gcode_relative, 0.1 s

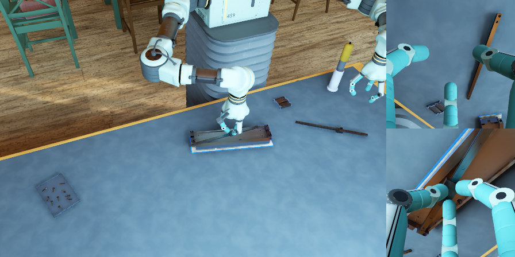R 492 -200 83, 1 -1 -100, -100 5 -1, 14, tips 0 -12 145, 15 7 146, -15 7 146. L 548 330 140, 0 0 -100, 100 0 0, 59, tips 0 38 146, 33 -19 147, -32 -19 147. Base. Camera 1216 -636 986, -63 24 -73, 36 93 0

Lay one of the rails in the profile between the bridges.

T1 G91 G1 X-1.7 Y8.8 Z-4.8 A0.0 B0.1 C-2.7 S0.0
T2 G91 G1 X0.0 Y0.4 Z-0.1 A0.0 B0.0 C0.0 S59.7
